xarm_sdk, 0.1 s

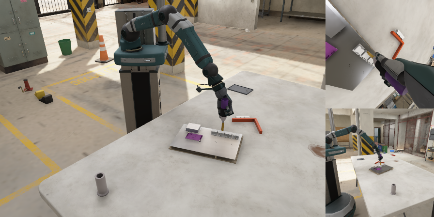R 543 545 147, 84 15 -51, -49 59 -64, 0, tips 72 92 78, 22 51 85, 5 42 72. Base. Camera 1692 394 815, -87 -12 -48, -11 99 -4
arm.set_servo_cartesian([543.3, 545.5, 146.7, -128.9, 35.0, -105.0])
arm.set_gripper_position(0)
arm.move_thumb(71.6, 91.8, 78.5)
arm.move_index(22.0, 50.9, 85.2)
arm.move_middle(4.7, 41.9, 72.3)
base.move(0.0, 0.0, 0.0)

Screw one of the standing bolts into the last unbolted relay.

arm.set_servo_cartesian([541.6, 545.4, 158.6, -129.0, 35.1, -105.2])
arm.move_thumb(64.0, 95.6, 79.5)
arm.move_index(22.0, 49.2, 79.4)
arm.move_middle(5.0, 43.2, 65.5)
